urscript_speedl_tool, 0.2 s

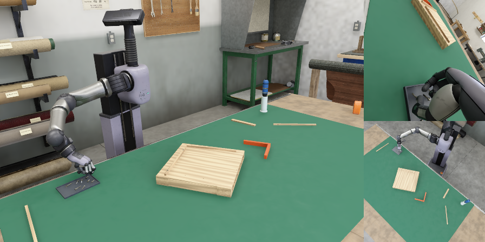R -433 635 1038, 0 100 0, 98 0 -18, 3, tips 14 28 91, 15 51 92, 5 37 62, -8 34 56. Base. Camera 654, -2 37 93, 100 4 0

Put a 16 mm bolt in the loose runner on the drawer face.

speedl(in_tool([-0.021, -0.005, -0.001, 0.00, 0.01, 0.28]), a=5)
rq_move(243)
set_thumb([0.000, 0.000, 0.000])
set_index([0.000, 0.000, 0.000])
set_middle([0.000, 0.000, 0.000])
set_ring([0.000, 0.000, 0.000])
set_base([0.000, 0.000, 0.00])
